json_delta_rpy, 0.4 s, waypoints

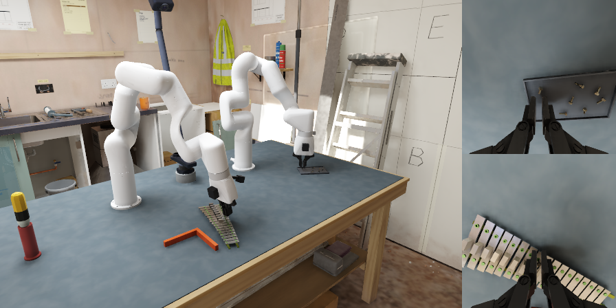R 457 -86 51, -3 21 -98, 99 11 0, 6. L 302 536 44, -2 -2 -100, 68 73 -3, 9. Camera 1304 -710 613, -75 58 -31, 61 79 -2

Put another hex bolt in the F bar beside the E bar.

{"right": {"position": {"x": -1.2, "y": -0.8, "z": -1.0}, "grip": 0.00}, "left": {"position": {"x": 0.1, "y": 0.4, "z": -0.7}, "rotation": {"roll": 0.2, "pitch": 0.1, "yaw": 0.2}, "grip": 0.11}}
